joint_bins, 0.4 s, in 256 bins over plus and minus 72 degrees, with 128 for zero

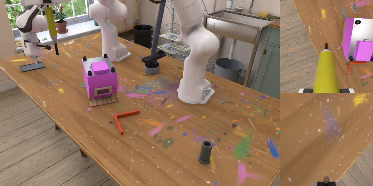R joints 43 33 -57 128 70 59 -25, 575 -417 112, 10 44 -89, 58 70 41, 2. L joints 27 27 19 62 -9 93 -67, 583 -76 471, 0 1 -100, -93 36 1, 34. Camera 1031 974 735, -58 -61 -54, -73 69 0

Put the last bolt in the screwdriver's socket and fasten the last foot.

133 117 133 133 144 138 159 15 128 128 128 128 128 128 128 0
